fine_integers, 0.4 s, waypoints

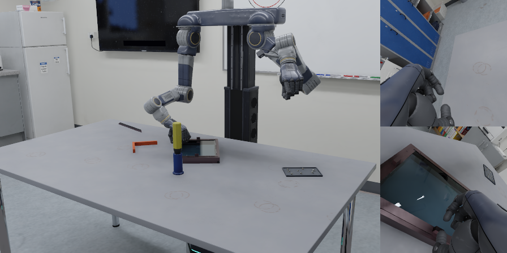R 343 -82 46, -2 6 -100, -51 86 6, 8, tips 18 30 106, 18 64 107, 6 43 74, -10 40 66, -21 40 59. L 420 491 331, 0 0 -100, -82 -58 0, 8, tips 17 -30 107, 18 -64 107, 6 -44 74, -10 -40 66, -22 -39 59. Base. Camera 1801 1063 602, -78 -58 -24, -59 81 -2
34326,-8156,4562,8271,-30202,-949,836,1781,3032,10600,1804,6398,10746,650,4338,7448,-1043,4024,6585,-2149,3954,5945,42046,49054,33106,-27868,14423,35,847,1741,-3029,10659,1790,-6398,10741,638,-4353,7434,-973,-4003,6562,-2155,-3909,5910,0,0,0

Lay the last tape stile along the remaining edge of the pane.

32425,-8245,8854,8261,-30127,-970,877,1784,2968,10622,1801,6393,10739,567,4346,7445,-1046,4055,6539,-2144,3955,5954,42019,49049,33122,-27868,14424,31,839,1739,-3065,10636,1790,-6390,10734,637,-4355,7445,-974,-4001,6550,-2151,-3908,5916,4,-13,0
